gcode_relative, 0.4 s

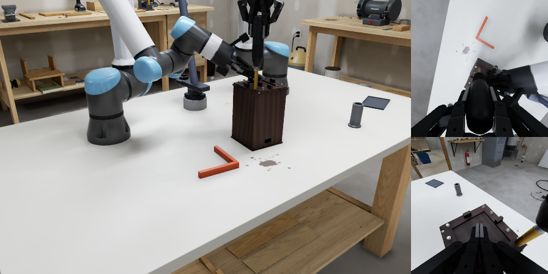R 390 -39 229, 57 64 -52, 75 -67 0, 0. L 436 -84 383, 0 -1 -100, -94 -34 0, 33. Camera 1212 -871 544, -72 55 -42, 61 79 0

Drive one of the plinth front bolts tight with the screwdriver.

T2 G91 G1 X-0.1 Y0.0 Z-2.3 A0.0 B0.0 C0.0 S22.9
